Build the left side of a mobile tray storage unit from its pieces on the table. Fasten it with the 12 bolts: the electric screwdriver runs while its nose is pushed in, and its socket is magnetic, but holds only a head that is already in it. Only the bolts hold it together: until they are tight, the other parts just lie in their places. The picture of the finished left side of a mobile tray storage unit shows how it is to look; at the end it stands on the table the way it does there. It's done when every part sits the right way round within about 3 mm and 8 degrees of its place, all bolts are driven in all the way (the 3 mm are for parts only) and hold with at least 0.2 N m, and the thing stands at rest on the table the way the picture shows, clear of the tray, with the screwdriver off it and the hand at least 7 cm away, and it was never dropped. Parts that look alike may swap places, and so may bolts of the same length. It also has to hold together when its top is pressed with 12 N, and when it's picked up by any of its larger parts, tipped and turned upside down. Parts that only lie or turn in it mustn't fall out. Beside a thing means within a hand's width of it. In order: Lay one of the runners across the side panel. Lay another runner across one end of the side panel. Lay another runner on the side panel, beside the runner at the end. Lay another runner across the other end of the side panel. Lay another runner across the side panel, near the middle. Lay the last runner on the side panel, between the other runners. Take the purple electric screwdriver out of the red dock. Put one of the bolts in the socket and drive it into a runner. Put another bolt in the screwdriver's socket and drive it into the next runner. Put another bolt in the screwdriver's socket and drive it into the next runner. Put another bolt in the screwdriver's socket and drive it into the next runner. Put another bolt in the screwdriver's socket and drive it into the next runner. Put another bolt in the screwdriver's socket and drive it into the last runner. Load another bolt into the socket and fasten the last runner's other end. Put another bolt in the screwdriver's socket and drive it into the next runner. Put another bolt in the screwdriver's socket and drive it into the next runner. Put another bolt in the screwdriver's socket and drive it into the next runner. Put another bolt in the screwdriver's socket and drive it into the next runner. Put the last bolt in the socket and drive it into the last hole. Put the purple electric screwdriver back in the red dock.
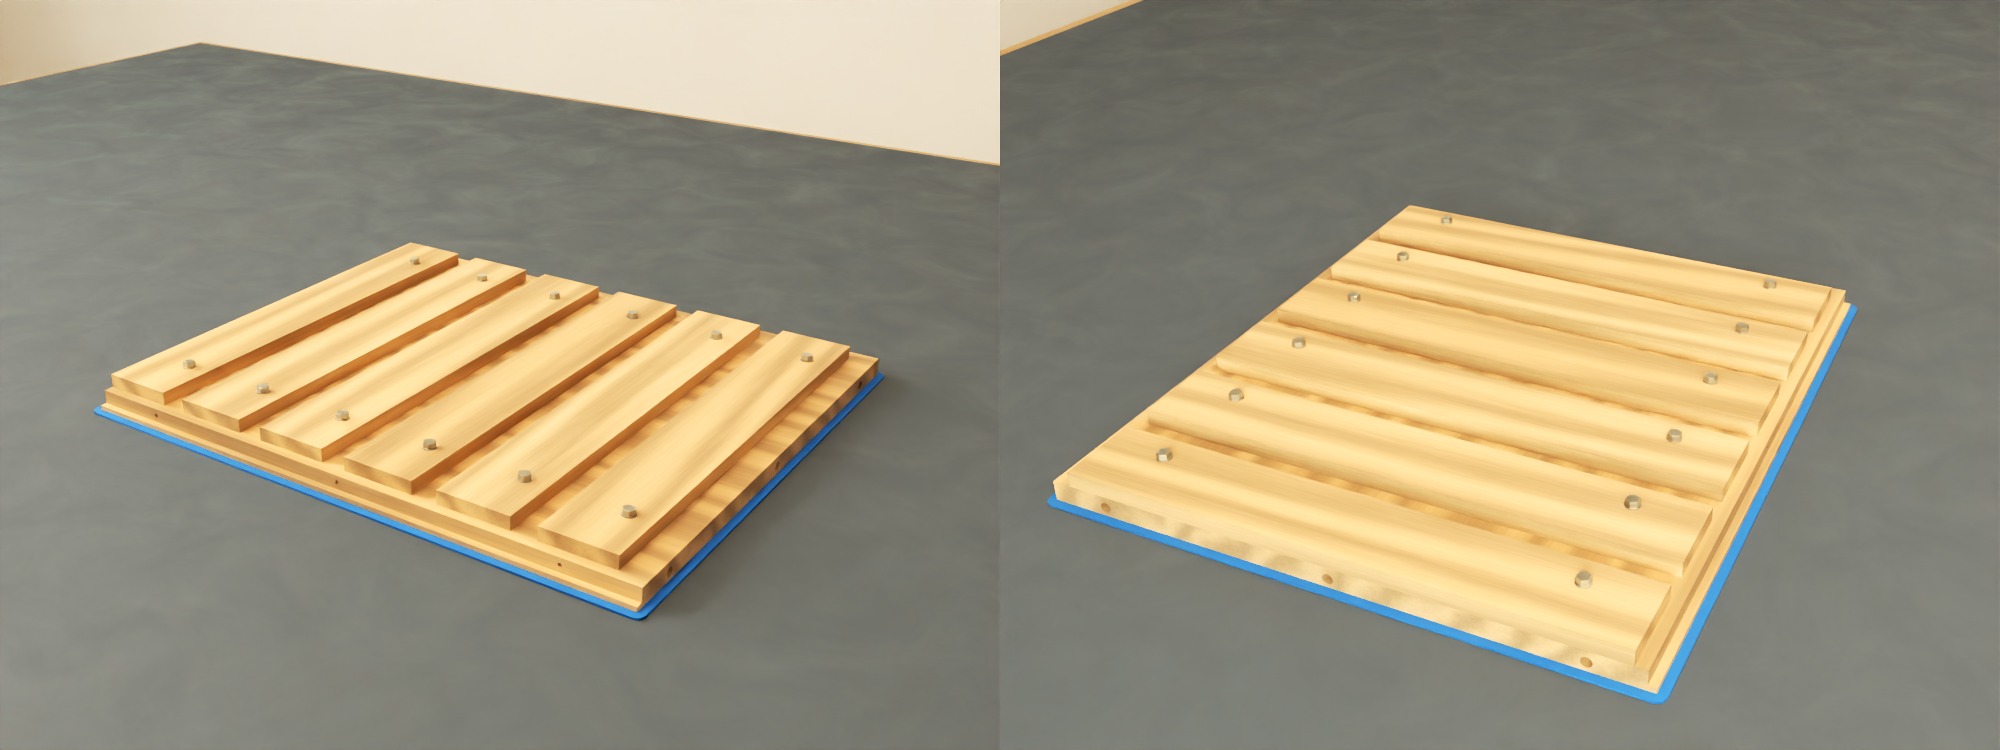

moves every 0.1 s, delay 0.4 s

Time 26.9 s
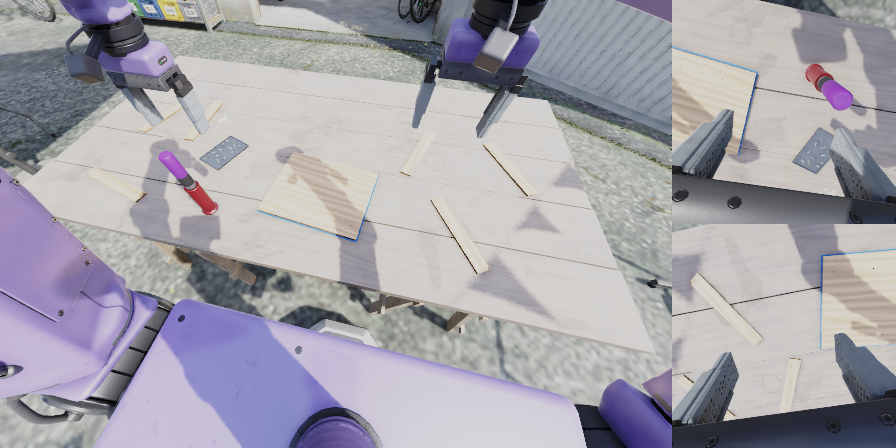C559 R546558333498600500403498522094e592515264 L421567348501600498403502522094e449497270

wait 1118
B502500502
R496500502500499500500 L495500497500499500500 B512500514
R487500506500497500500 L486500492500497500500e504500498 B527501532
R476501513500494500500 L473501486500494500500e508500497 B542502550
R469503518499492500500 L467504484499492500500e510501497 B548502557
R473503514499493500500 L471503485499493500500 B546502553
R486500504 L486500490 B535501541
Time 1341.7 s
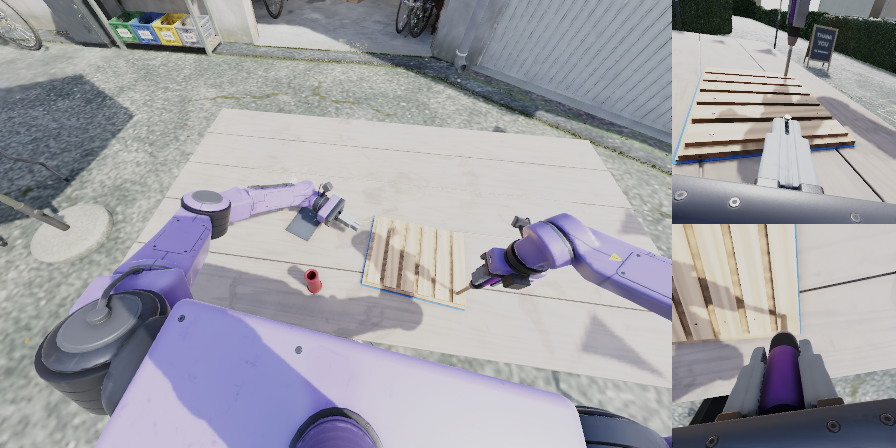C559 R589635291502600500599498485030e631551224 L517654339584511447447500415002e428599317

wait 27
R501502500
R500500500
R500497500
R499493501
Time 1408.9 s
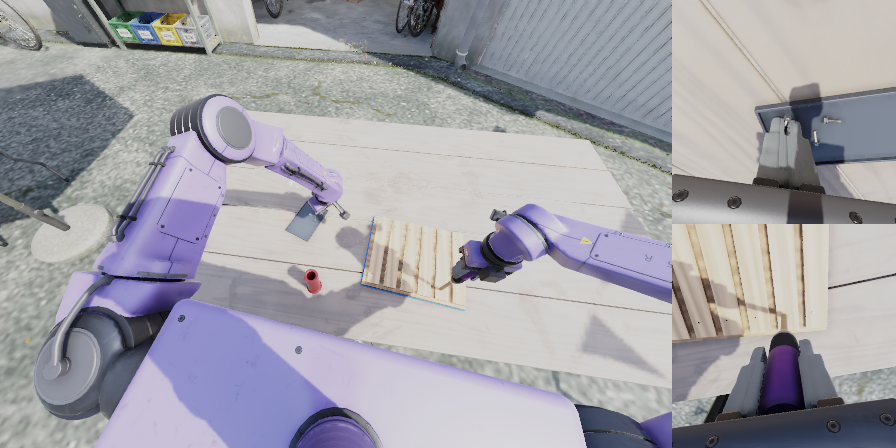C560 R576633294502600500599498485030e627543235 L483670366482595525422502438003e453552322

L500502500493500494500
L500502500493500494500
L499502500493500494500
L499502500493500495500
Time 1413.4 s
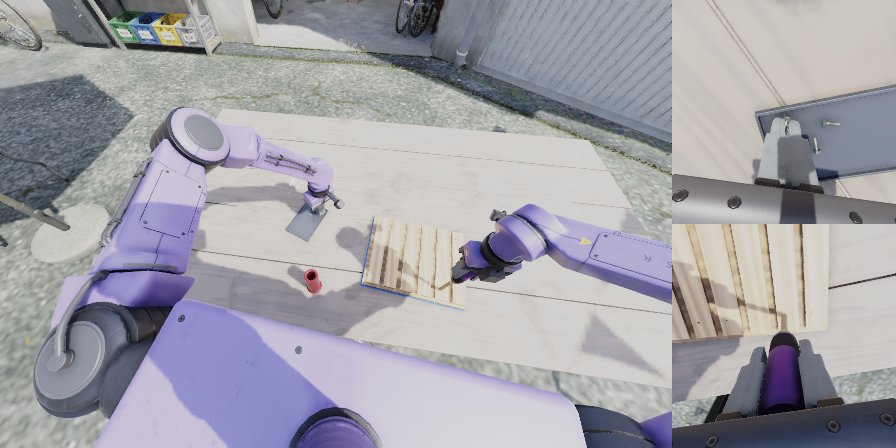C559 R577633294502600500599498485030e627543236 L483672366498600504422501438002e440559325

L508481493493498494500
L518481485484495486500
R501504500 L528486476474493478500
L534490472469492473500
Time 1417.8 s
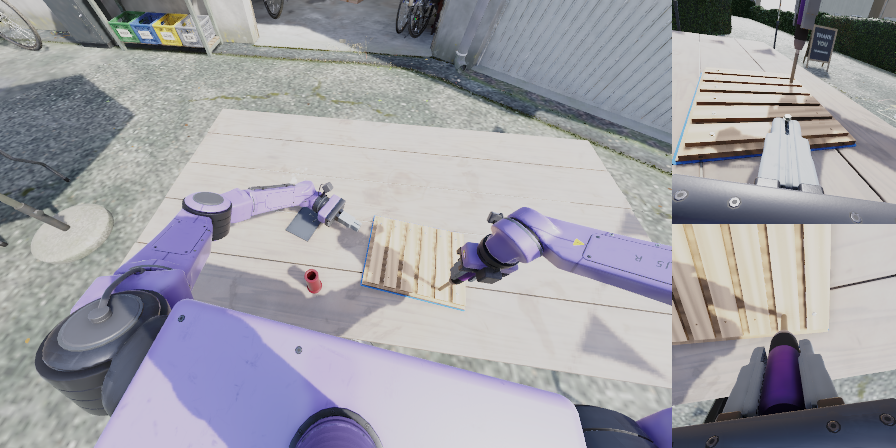C559 R577635294502600500599498485030e627543237 L517655339584511447447500415002e428600316

hold
hold
hold
hold
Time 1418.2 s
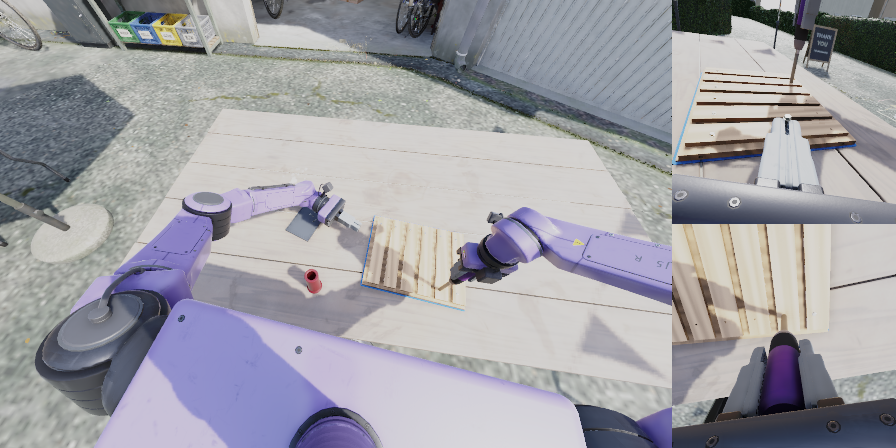C559 R577635294502600500599498485030e627543237 L517655339584511447447500415002e428600316

R501504500
hold
hold
hold
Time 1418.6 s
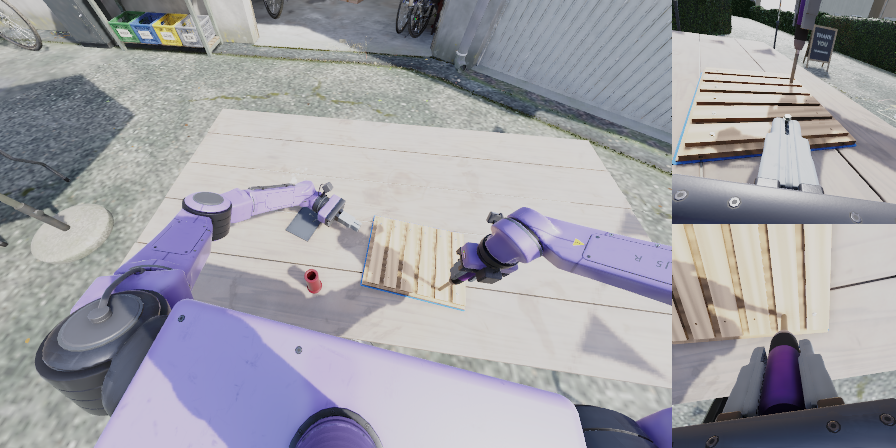C559 R577635294502600500599498486030e627543237 L517655339584511447447500415002e428600316

hold
hold
hold
hold
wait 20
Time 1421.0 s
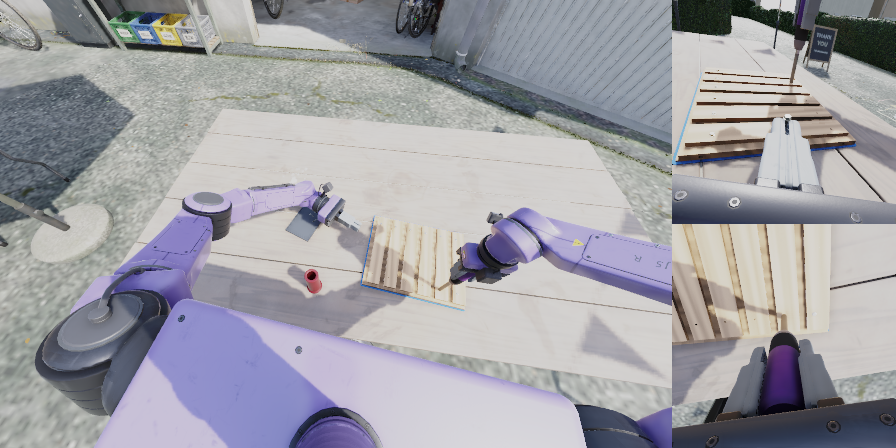C559 R577635294502600500599498485030e627543237 L517655339584511447447500415002e428600316

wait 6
R501502500
R501501500
R501498500
R500494500
R496484503
R489472508
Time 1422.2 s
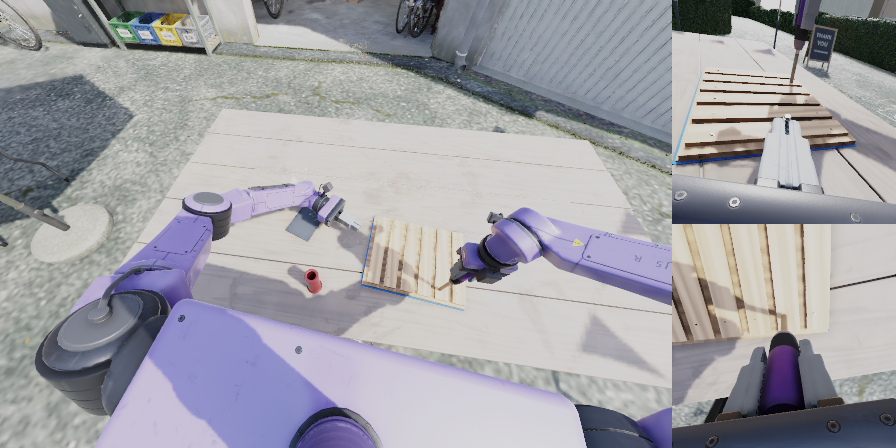C559 R577635294502600500599498485030e627543237 L517655339584511447447500415002e428600316

R478460516
R467457523
R459458529
R455460533
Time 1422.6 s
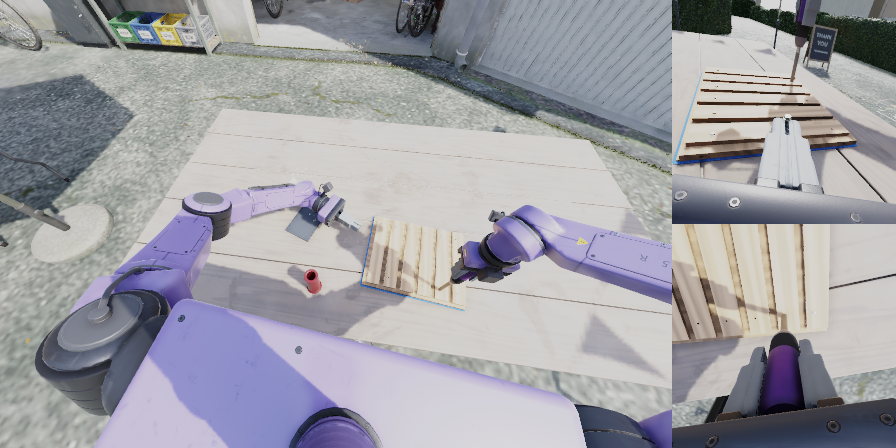C560 R575631295502600500599498485030e626542237 L517655339584511447447500415002e428600316

R453462535
R453465535
R452470535
R452476535
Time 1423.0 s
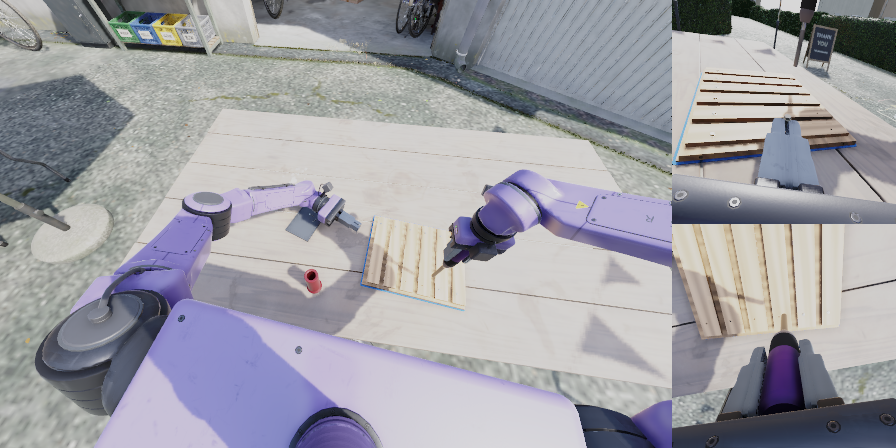C559 R564617303503600500599497485030e619532247 L517655339584511447447500415002e428600316

R451484537
R449493538
R448500540
R446507541
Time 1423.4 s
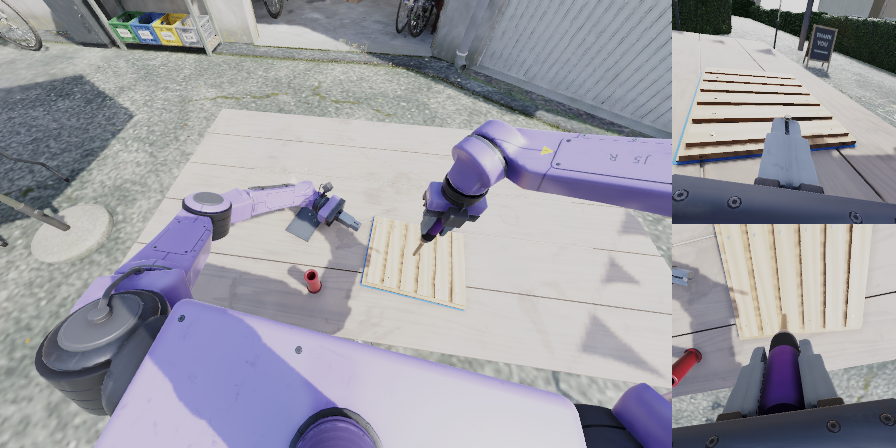C559 R548607315503600500599497485030e607526261 L517655339584511447447500415002e428600316

R449509539
R455510534
R465507526
R476505518
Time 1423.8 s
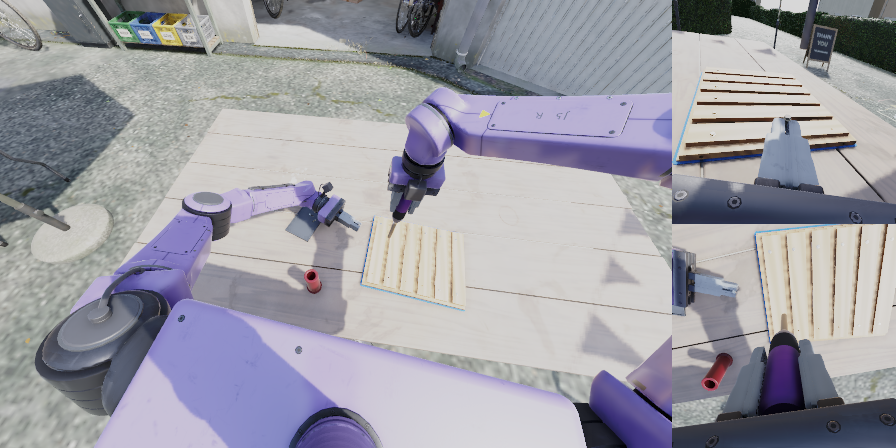C559 R531605328503600499599497485030e592526275 L517655339584511447447500415002e428600316

R486503511
hold
hold
hold
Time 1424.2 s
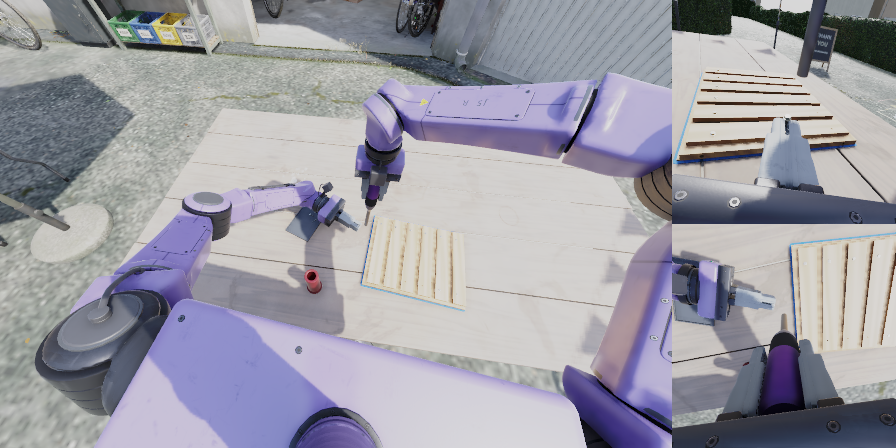C560 R518608337502600500599497485030e579530284 L517655339584511447447500415002e428600316

hold
hold
hold
hold
hold
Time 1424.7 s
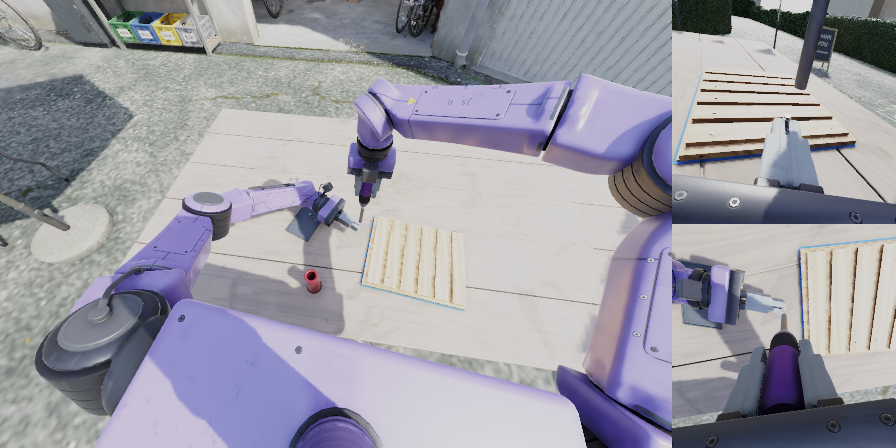C559 R517609339502600500599498485030e577531285 L517655339584511447447500415002e428600316

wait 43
R500501500
R500505501
R500511503
R500515504
R500515503
R500513502e498504502
R500510500
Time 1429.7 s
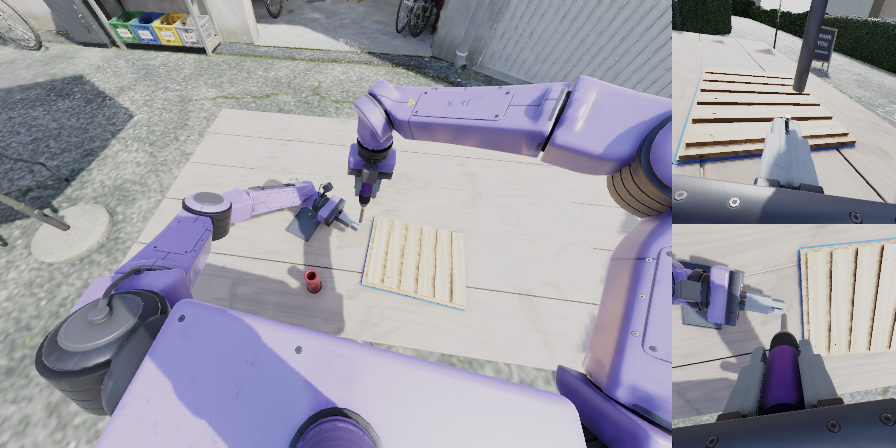C559 R517611339502600500599498485030e577532286 L517655339584511447447500415002e428600316

R500508499
R500506499
R500506500
R500506500
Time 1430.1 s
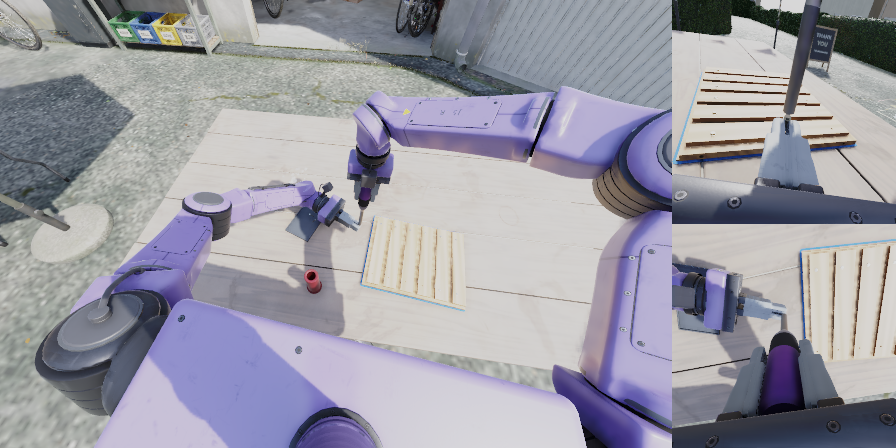C560 R517615340502600500599498485030e576534287 L517655339584511447447500415002e428600316

hold
hold
hold
hold
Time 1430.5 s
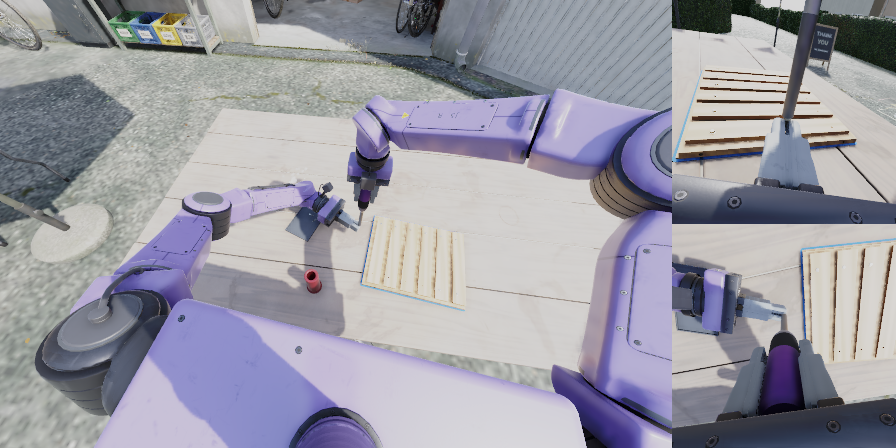C559 R516617340502600500599498485030e576534287 L517655339584512447447500415002e428600316

hold
R501501499
R501499499
R501498499
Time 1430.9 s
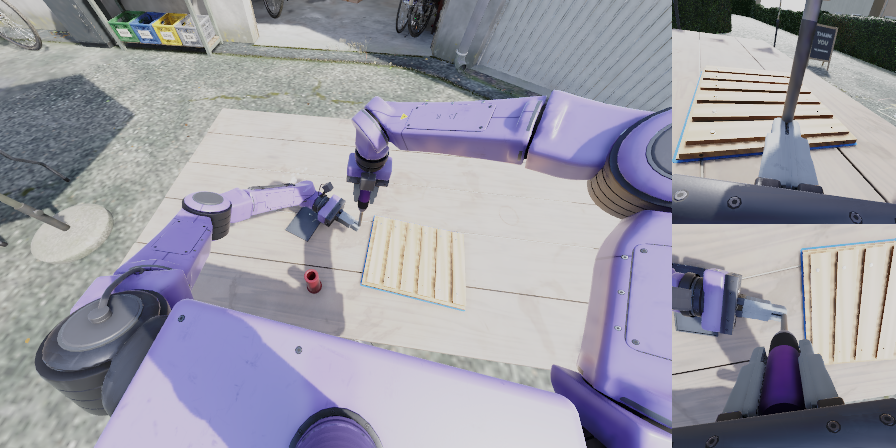C559 R516617340502600500599498485030e576535287 L517655339584512447447500415001e428600316

R500498499
R500499499
hold
hold
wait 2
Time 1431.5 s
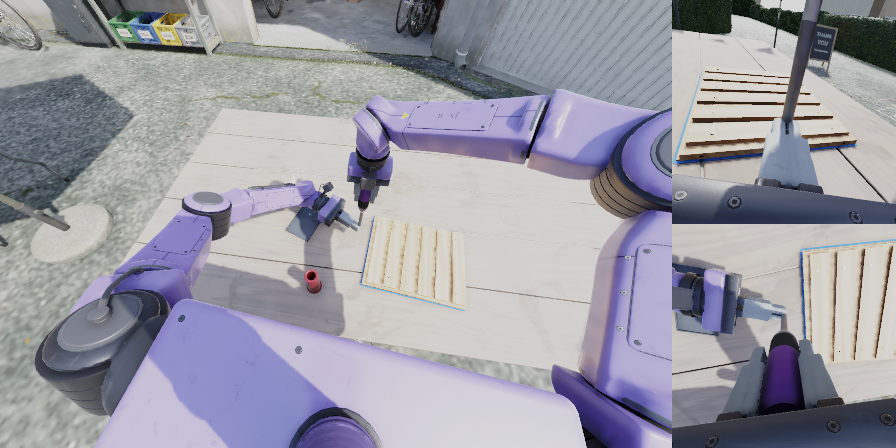C559 R517616340502600501599498485030e576534287 L517655339584511447447500415001e428600316

hold
R500499500
hold
hold
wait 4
